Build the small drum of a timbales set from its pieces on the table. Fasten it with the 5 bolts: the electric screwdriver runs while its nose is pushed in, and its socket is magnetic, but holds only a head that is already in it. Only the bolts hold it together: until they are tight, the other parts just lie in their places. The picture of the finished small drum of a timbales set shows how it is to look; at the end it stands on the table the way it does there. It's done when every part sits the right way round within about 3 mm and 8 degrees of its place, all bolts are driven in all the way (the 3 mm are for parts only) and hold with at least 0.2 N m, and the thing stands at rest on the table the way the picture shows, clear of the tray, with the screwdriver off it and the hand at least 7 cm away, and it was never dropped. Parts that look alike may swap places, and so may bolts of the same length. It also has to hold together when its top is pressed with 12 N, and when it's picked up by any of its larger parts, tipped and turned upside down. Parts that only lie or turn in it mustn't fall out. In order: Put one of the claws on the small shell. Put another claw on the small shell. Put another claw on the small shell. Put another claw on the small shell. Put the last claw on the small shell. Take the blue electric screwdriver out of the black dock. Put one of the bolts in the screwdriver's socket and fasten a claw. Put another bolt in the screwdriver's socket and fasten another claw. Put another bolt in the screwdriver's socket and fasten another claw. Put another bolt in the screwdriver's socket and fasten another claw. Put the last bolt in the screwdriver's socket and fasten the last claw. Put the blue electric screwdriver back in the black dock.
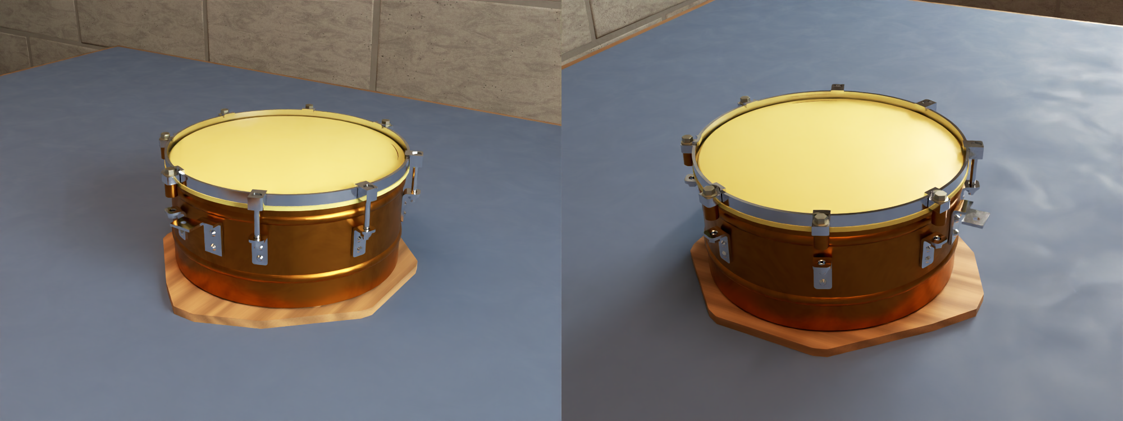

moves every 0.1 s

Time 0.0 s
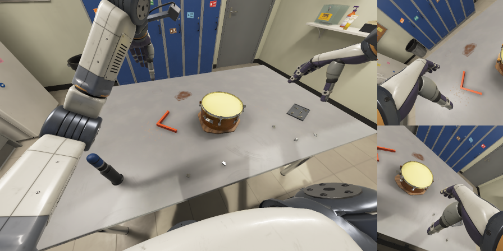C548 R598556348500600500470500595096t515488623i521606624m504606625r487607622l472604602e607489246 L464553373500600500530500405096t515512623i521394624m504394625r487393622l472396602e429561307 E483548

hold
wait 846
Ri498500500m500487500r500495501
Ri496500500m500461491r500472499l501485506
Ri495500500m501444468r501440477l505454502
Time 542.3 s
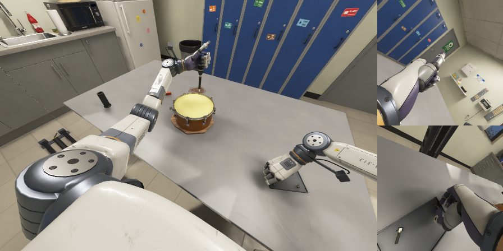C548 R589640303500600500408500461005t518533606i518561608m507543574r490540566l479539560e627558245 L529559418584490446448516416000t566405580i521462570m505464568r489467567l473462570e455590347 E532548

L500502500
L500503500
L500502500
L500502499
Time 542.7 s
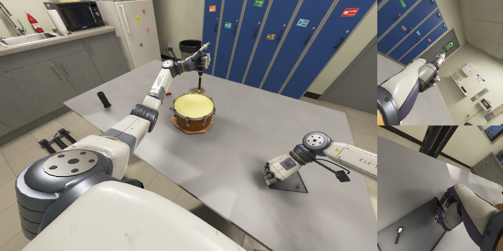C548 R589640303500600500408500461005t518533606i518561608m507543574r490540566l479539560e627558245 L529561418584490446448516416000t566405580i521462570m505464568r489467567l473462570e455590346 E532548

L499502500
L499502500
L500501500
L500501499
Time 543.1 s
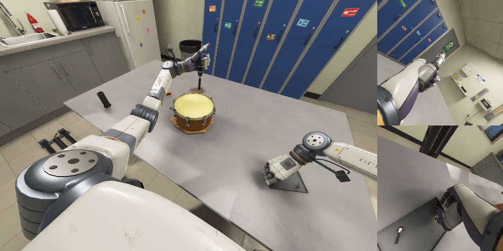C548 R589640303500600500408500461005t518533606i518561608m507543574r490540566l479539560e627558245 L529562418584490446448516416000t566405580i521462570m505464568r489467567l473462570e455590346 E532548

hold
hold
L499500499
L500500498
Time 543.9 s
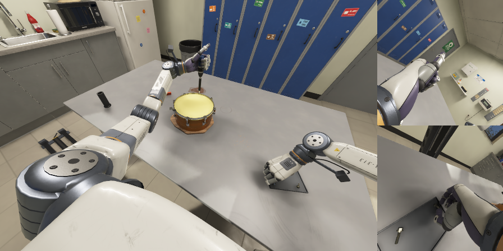C548 R589640303500600500408500461005t518533606i518561608m507543574r490540566l479539560e627558245 L529562418584490446448516416000t566405580i521462570m505464568r489467567l473462570e455591346 E532548

L499500501
L498500500
L497500499
hold
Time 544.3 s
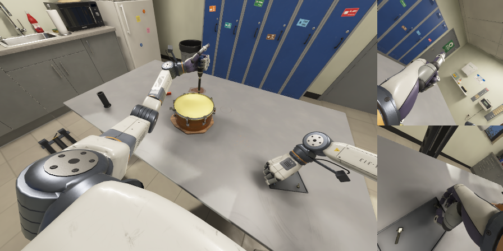C548 R589640303500600500408500461005t518533606i518561608m507543574r490540566l479539560e627558245 L528562418584490446448516416000t566405580i521462570m505464568r489467567l473462570e455591346 E532548

L500500500
L501501500
hold
L501501499
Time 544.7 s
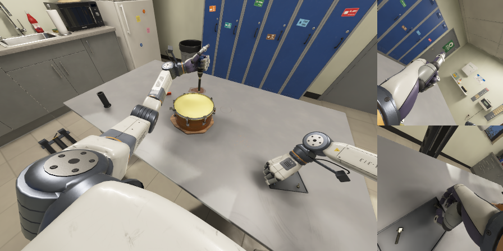C548 R589640303500600500408500461005t518533606i518561608m507543574r490540566l479539560e627558245 L528563418584490446448516416000t566405580i521462570m505464568r489467567l473462570e455591346 E532548

hold
L500501500
L500502500
L500502500
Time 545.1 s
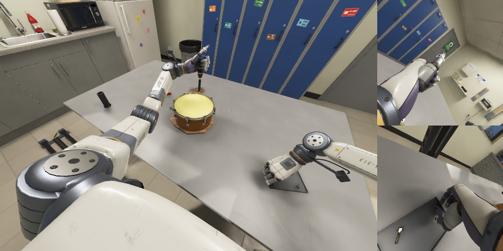C548 R589640303500600500408500461005t518533606i518561608m507543574r490540566l479539560e627558245 L529564418584490446448516416000t566405580i521462570m505464568r489467567l473462570e455591346 E532548

L500502500
L500502500
hold
L500501499
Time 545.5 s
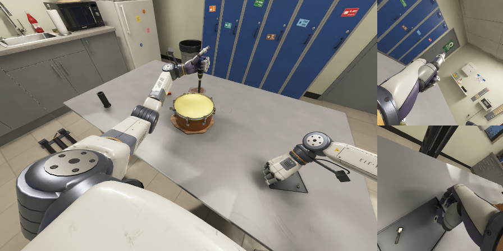C548 R589640303500600500408500461005t518533606i518561608m507543574r490540566l479539560e627558245 L529565418584490446448516416000t566405580i521462570m505464568r489467567l473462570e455591346 E532548

hold
L500501500
hold
hold
hold
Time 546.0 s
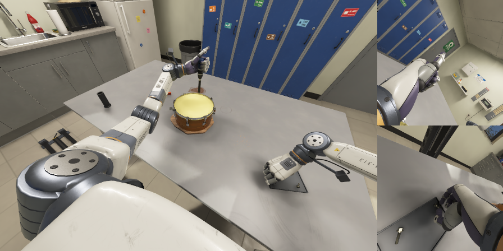C548 R589640303500600500408500461005t518533606i518561608m507543574r490540566l479539560e627558245 L529565418584490446448516416000t566405580i521462570m505464568r489467567l473462570e455591346 E532548

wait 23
L500502500
L500504500
L500506500
L500508501
L500508501l500500497
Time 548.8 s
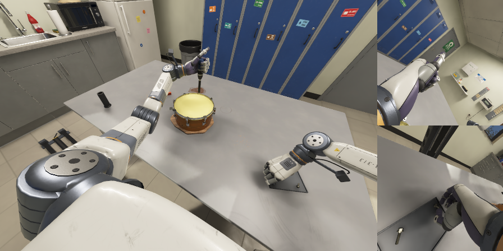C547 R589640303500600500408500461005t518533606i518561608m507543574r490540566l479539560e627558245 L529566418584491446448517416000t566405580i521462570m505464568r489467567l473462570e455592346 E532548

hold
L500507502
hold
hold
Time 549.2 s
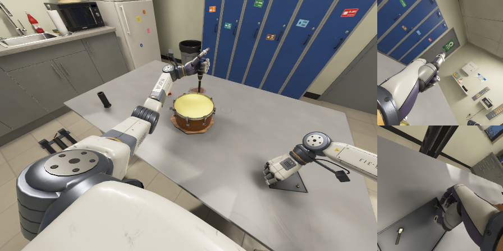C547 R589640303500600500408500461005t518533606i518561608m507543574r490540566l479539560e627558245 L529566418584491446448517416000t566405580i521462570m505464568r489467567l473462570e456592346 E532548

hold
L499507501
hold
hold
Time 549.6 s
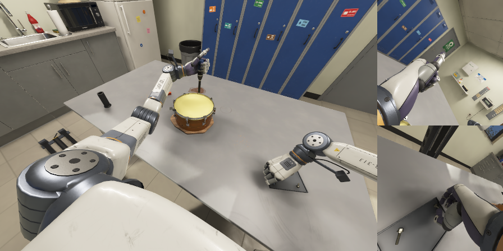C547 R589640303500600500408500461005t518533606i518561608m507543574r490540566l479539560e627558245 L529567418584491446448517416000t566405580i521462570m505464568r489467567l473462570e455592346 E532548

L500506502
hold
L500506502
hold
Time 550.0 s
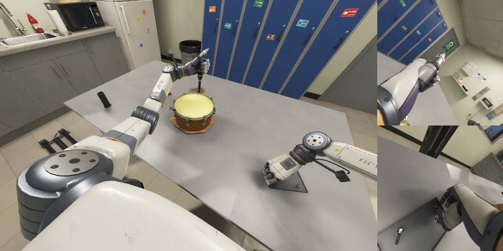C547 R589640303500600500408500461005t518533606i518561608m507543574r490540566l479539560e627558245 L529567418584491446448517416000t566405580i521462570m505464568r489467567l473462570e455592346 E532548

L500506502
hold
L500507502
hold
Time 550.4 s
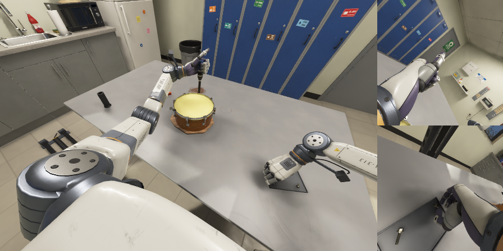C547 R589640303500600500408500461005t518533606i518561608m507543574r490540566l479539560e627558245 L529567418584491446448517416000t566405580i521462570m505464568r489467567l473462570e456592346 E532548

hold
hold
L500507502
hold
